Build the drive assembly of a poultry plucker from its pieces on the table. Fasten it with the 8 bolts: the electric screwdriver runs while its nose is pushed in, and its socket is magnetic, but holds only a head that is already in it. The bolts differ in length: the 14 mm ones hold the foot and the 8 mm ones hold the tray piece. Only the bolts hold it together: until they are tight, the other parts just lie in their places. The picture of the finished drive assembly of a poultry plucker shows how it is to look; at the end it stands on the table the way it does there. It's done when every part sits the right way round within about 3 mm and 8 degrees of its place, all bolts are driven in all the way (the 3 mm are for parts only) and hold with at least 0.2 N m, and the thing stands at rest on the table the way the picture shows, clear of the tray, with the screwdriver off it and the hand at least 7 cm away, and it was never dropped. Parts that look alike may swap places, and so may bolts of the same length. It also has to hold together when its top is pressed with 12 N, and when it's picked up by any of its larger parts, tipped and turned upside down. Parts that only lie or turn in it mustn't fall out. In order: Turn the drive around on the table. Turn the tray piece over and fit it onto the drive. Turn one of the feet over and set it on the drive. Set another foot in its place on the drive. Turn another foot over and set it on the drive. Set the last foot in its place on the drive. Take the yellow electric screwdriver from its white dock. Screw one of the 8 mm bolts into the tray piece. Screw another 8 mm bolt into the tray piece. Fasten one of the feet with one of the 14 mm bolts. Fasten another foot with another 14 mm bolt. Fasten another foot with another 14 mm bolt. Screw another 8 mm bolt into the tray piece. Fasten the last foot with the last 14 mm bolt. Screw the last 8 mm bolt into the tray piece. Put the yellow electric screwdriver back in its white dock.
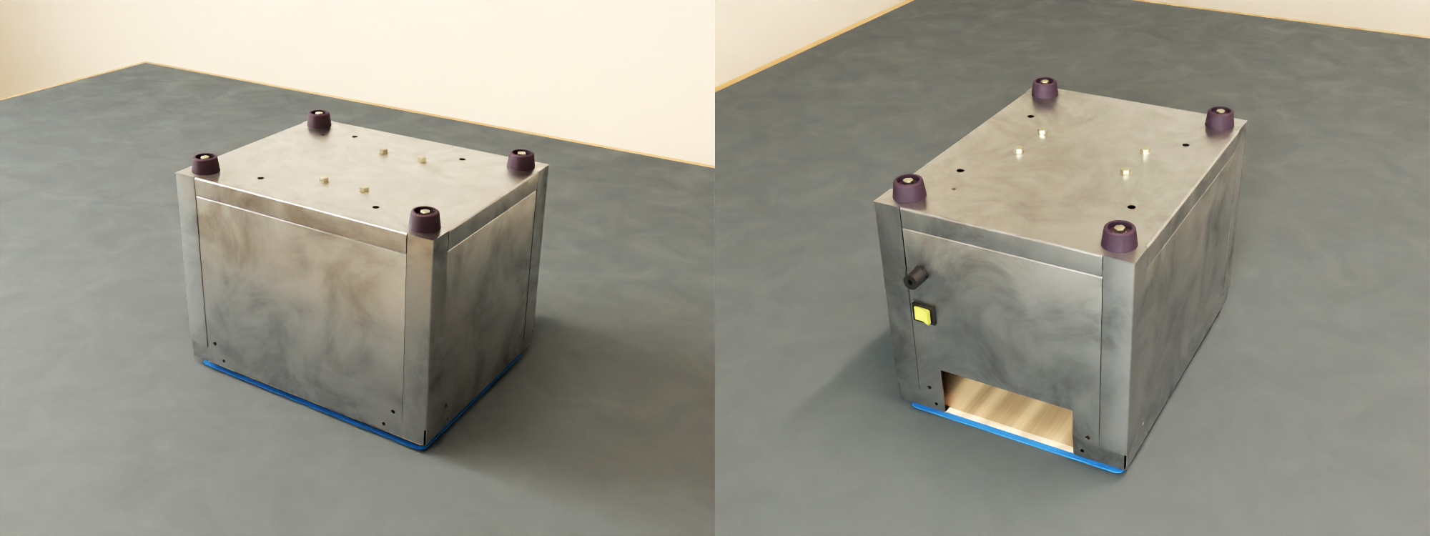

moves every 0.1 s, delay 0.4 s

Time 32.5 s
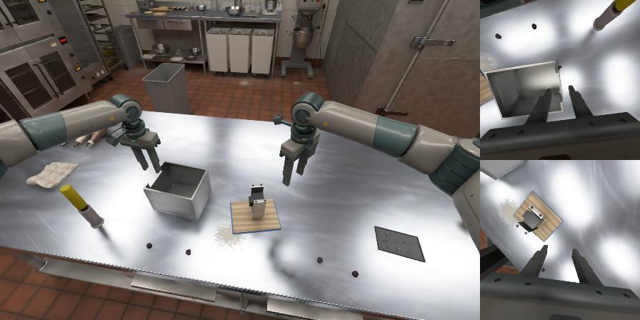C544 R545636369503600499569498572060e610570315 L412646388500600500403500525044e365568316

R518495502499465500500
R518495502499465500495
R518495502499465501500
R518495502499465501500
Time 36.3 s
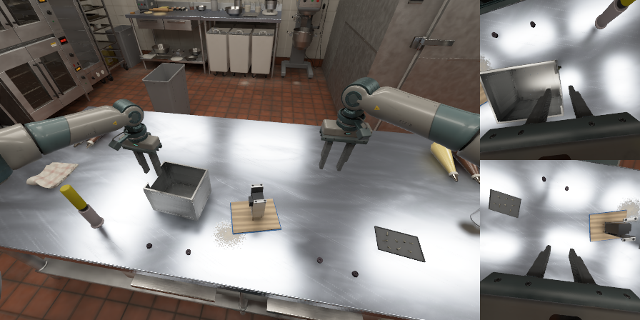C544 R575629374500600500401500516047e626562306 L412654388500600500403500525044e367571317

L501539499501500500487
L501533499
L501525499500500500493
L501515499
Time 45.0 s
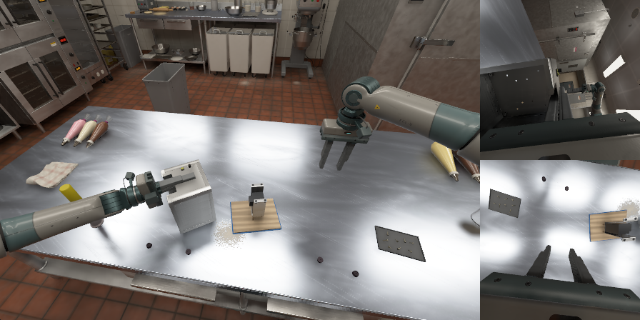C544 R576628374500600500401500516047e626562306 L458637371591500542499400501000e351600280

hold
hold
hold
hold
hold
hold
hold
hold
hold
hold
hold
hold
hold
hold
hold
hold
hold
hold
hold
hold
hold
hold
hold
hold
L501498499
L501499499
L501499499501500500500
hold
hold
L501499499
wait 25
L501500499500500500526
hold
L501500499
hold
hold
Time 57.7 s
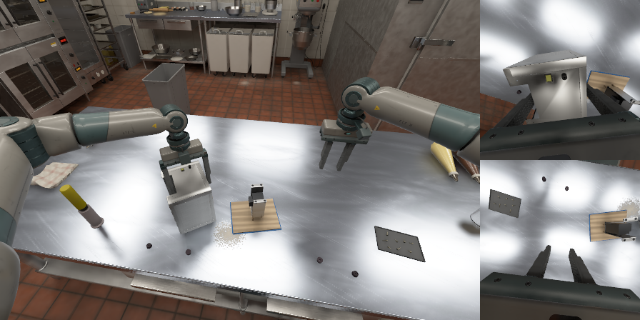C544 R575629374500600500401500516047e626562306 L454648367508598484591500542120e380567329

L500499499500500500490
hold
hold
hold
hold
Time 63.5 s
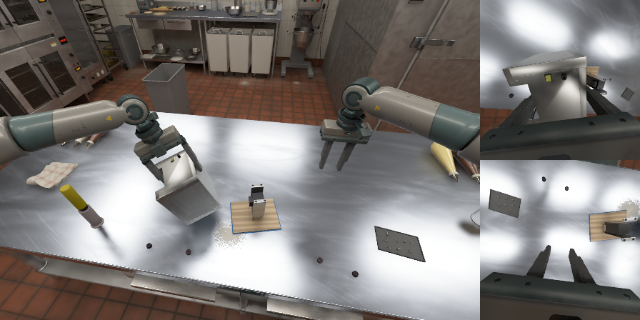C544 R575628374500600500401500516047e626562305 L450630365542591497587461531108e357564308

L508475496508505473500
L513480497507505473500
L518487496507505473500
L524493496506505473500
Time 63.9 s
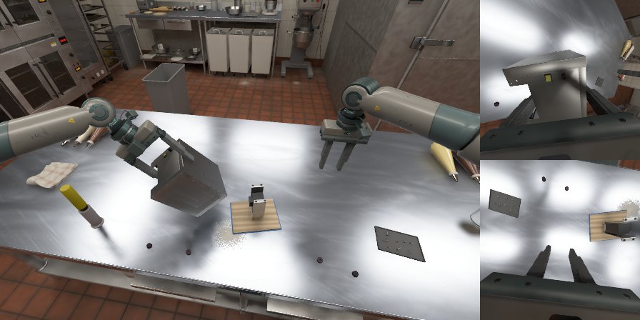C544 R576629374500600500401500516047e626562306 L449620364567574501572434521108e349566296

L530501496506505472500e510533505
L536504496505505473500
L542507497505504473500
L548508497504504476500
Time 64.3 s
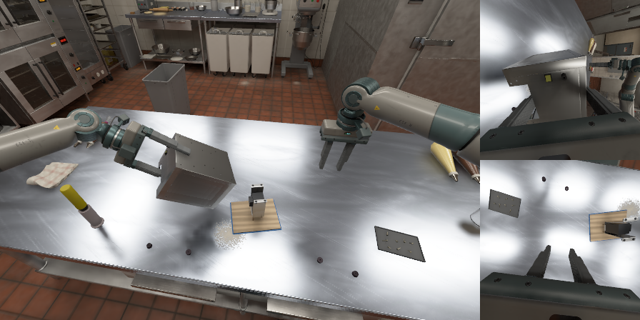C544 R576629374500600500401500516047e626562306 L453615363587550501549414511108e348572292

L552508497503504478500
L556506496502503482500
L557504494502502487500
L556503493501501491500
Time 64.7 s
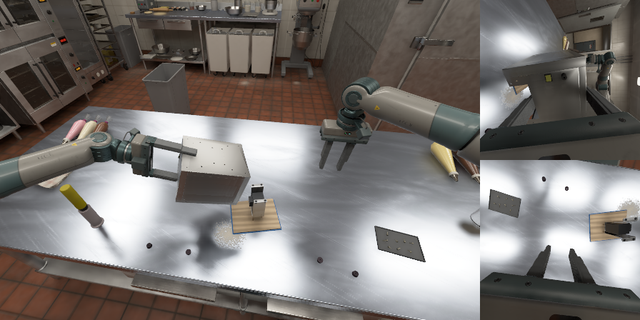C544 R576628374500600500401500516047e626562306 L465617362598522498522402503108e353586295

L553504493501501494500
L546509494
L536518495
L524528496
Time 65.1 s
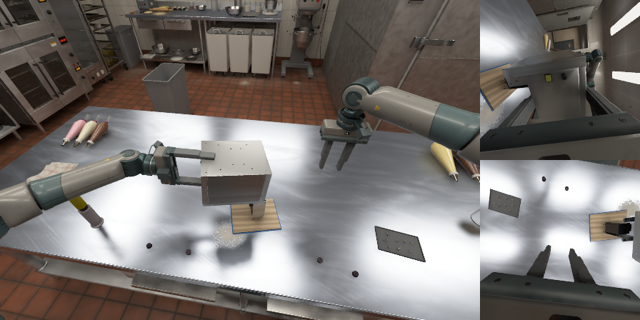C544 R575628374500600500401500516047e626562305 L482620361600504495504400501108e364599301

L512537497
L505542497
L501545498
L501546498e521525497
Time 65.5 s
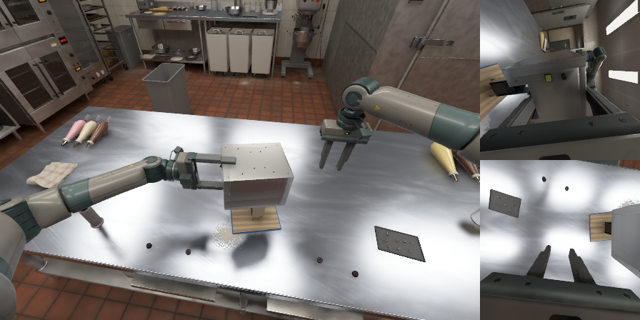C544 R575628374500600500401500516047e626562306 L497625360600502494502400500108e371606305

L500545498
L500543499
L500537498500500498500
L501531498
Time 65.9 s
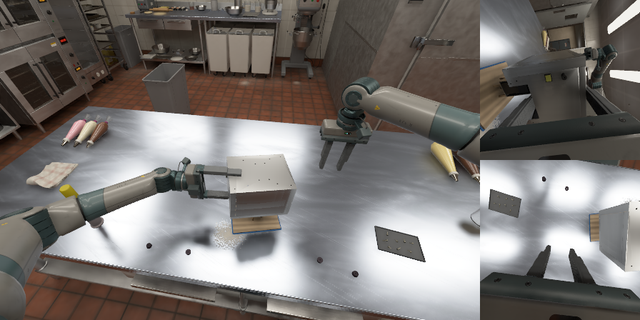C544 R575628374500600500401500516047e626562306 L498639360600501494501400500108e377614303

L501523498
L501516498
L501510499
L501505498
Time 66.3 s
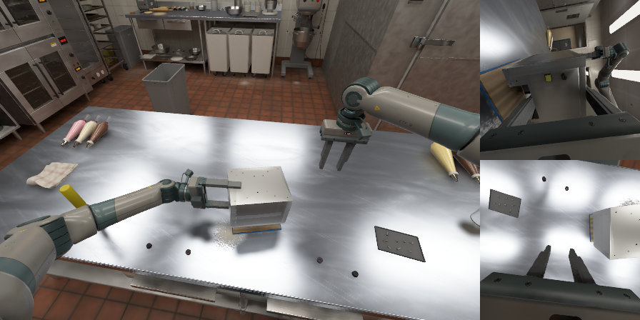C544 R575629374500600500401500516047e626562305 L498653360600501494501400500108e382620302

hold
L501499498501500497500
hold
L501497499
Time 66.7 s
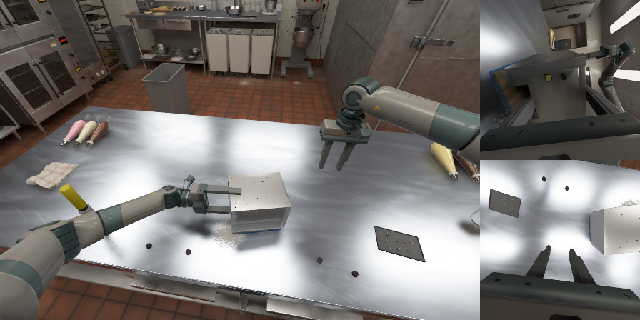C544 R575629374500600500401500516047e626562306 L499660360600501494501400501108e385623302

hold
hold
hold
hold
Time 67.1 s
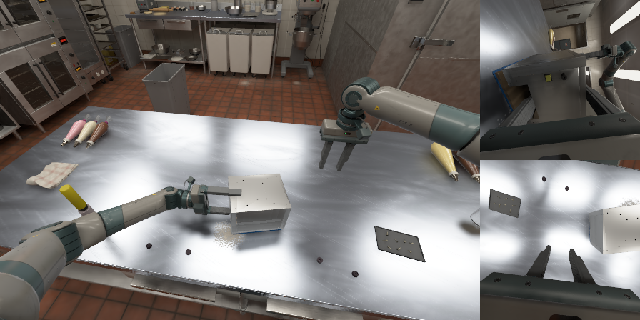C544 R575629374500600500401500516047e626562306 L499661359600500494500400500108e386624301

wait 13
L499498499501500497500
L499499499
L498501499501500496500
L498502499
L498502499500501496500
L499502499
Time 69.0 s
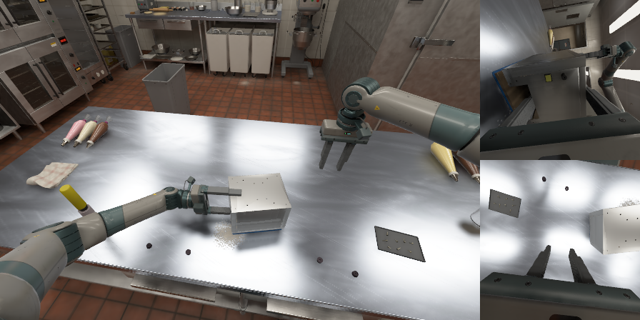C544 R575629374500600500401500516047e626562306 L499661360600499494499400500108e386624301

L499502499
L500501499
L500501499
hold
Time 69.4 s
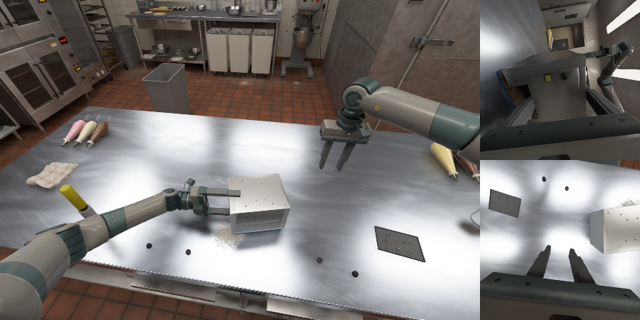C544 R575629374500600500401500516047e626562306 L498662360600497493497400500108e388625301

L500499499501500498500
hold
hold
hold
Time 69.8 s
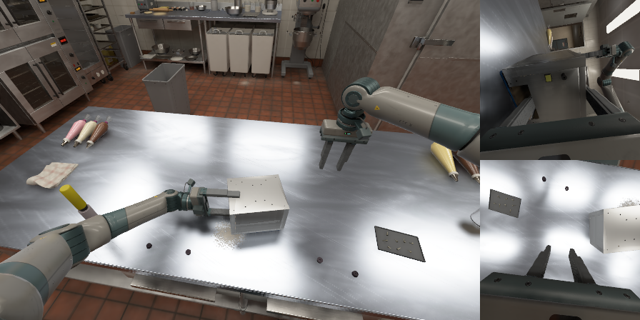C544 R575629374500600500401500516047e626562306 L498664360600497493497400500108e389626301

hold
hold
hold
hold
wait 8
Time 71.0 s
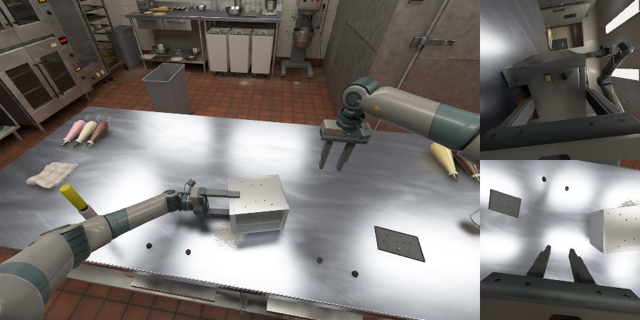C544 R575629374500600500401500516047e626562306 L498664360600497493497400500108e389626301

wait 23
L500499499500500501514
L500499499500500501513
hold
hold
hold
hold
hold
hold
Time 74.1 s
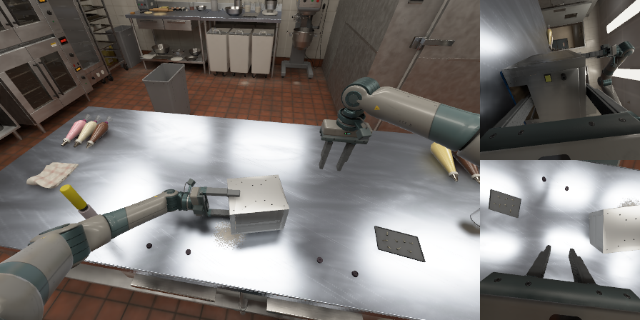C544 R575629374500600500401500516047e626562306 L498664360600498493498400500121e389626302

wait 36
L498499499
L495499499
L488499500
L481499501
L471497502
L463493502501500500503
L459486500501501500500
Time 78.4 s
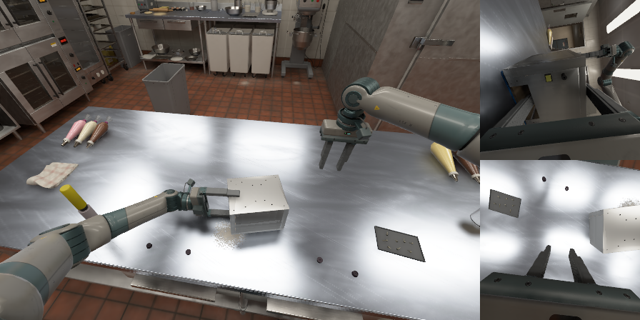C544 R575629374500600500401500516047e626562306 L497664360600498493498400500121e388626301

L460480497503503502489
L466480492506506505500
L473484487511510509491
L481495481516515513500
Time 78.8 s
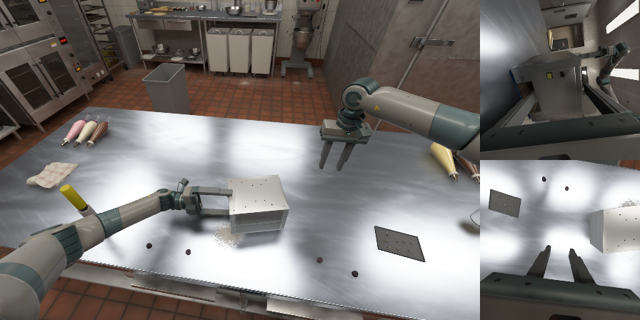C544 R575629374500600500401500516047e626562306 L488663361600498493498400499124e383623300

L485505476520519516490
L487513473523522518500
L486517472524523519490e493471518
L485518472525523520500
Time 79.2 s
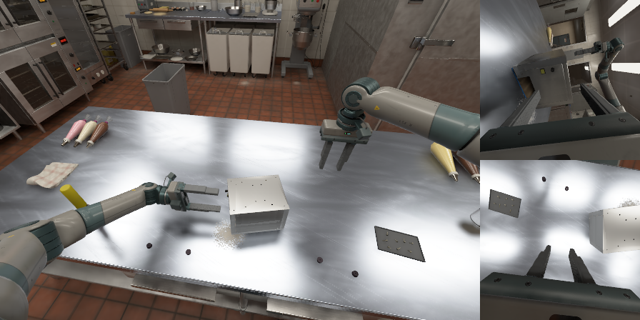C544 R576629374500600500401500516047e626562306 L477657358599505486504400492104e375615300

L483518473525523520490
L483518474525523520500
L483518475525523520490
L484518475525523520500
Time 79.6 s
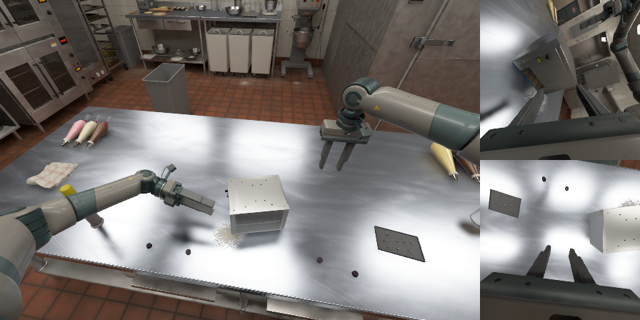C544 R575629374500600500401500516047e626562306 L473661350590530468518408465084e371606305

L484518475525523521491
L484517477525523521500
L483516479525523520494
L483514480525523520500
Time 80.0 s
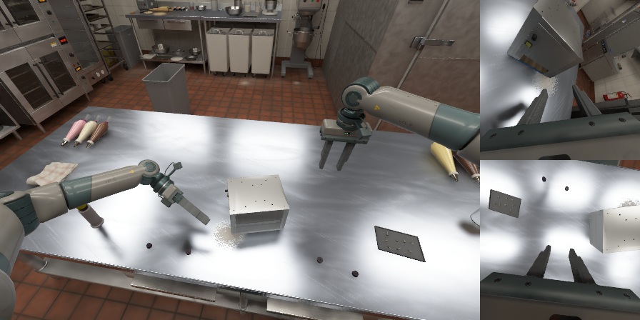C544 R575628374500600500401500516047e626562306 L467667342571558460524427436064e368597308

L483514480525523520497
L483513481525523520500
L483513482524523520500
L485511484523521519500
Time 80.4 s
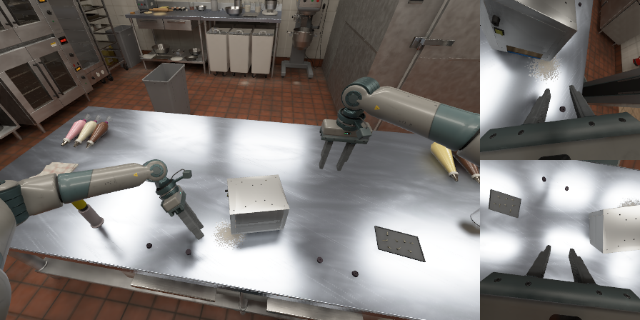C544 R575628374500600500401500516047e626562306 L462673334544583465518454413049e367591310

L487509486521519517500
L490506490516515513500
L493503493511510509500
L497501496506506505500
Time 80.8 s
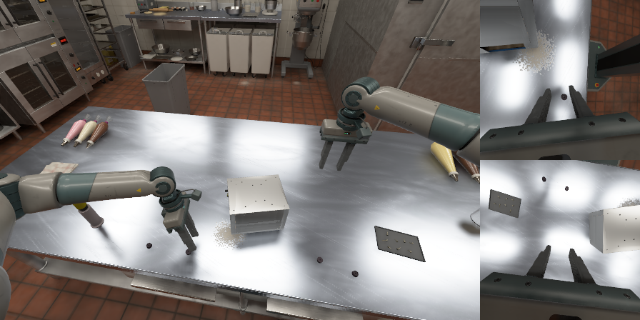C544 R575628374500600500401500516047e626562306 L457678328517597482501482402046e369590312

hold
hold
hold
hold
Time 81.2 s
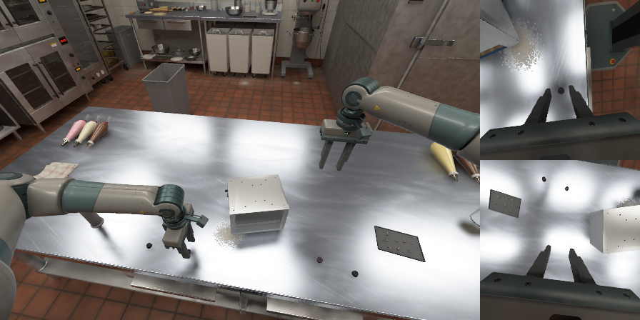C544 R575628374500600500401500516047e626562306 L453680325501600498486498401046e371592314

hold
hold
hold
hold
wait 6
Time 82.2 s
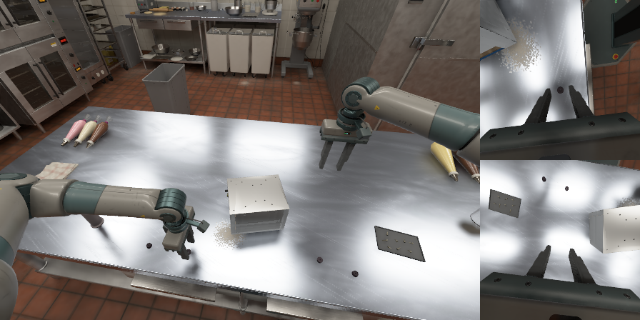C544 R575628374500600500401500516047e626562306 L453680325500600499485499401046e372592314

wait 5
L500500499500500499503
L500500499500500498500
L500501499500500495493
L500501499499500491500
L500502498498500487491
L501503498497500483500
L500503498497500480497
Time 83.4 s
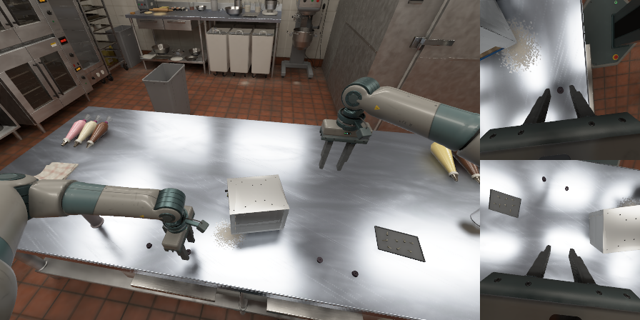C544 R575628374500600500401500516047e626562306 L453681325502600499485500401047e370592313

L501503499497499479500
L501502499498499480500
L501503499498499483500
L501503500499500487500
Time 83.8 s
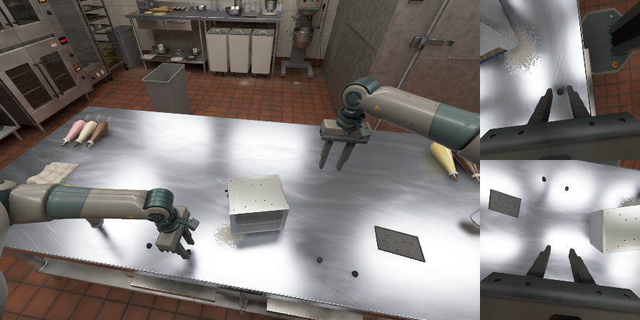C544 R575628374500600500401500516047e626562306 L454682325518598496485499401035e363590306

L501505500499500491500
L500506500500500494503
L500506500
L500505500500500499495
